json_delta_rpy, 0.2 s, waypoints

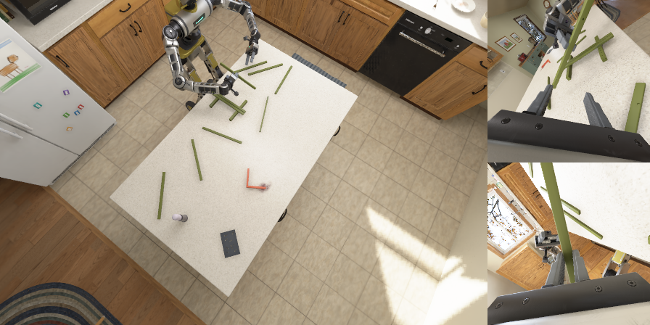R 474 -76 154, -21 91 -36, -31 -42 -86, 17. L 469 94 137, 37 -88 -30, -60 2 -80, 60. Base. Camera 1098 -901 1364, -15 26 -95, 80 59 4

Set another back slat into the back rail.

{"right": {"position": {"x": 3.3, "y": -50.0, "z": -19.6}, "rotation": {"roll": -11.6, "pitch": -8.1, "yaw": -0.7}, "grip": 0.00}, "left": {"position": {"x": -10.4, "y": 5.6, "z": -8.2}, "rotation": {"roll": 12.2, "pitch": 8.0, "yaw": -0.1}}}
